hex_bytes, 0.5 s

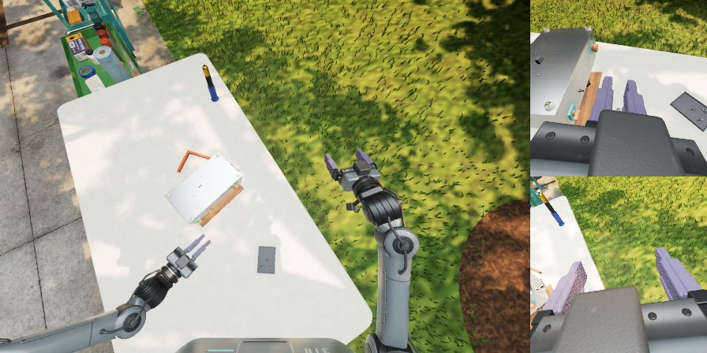R 249 574 289, -15 43 89, 99 0 17, 94. L -218 760 48, 59 32 74, 70 25 -67, 18. Base. Head 0 69. Camera 1758, 0 93 36, 100 0 0

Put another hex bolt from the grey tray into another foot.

80080080080080080000078CD98A043433A0C8ADF7800800800800800
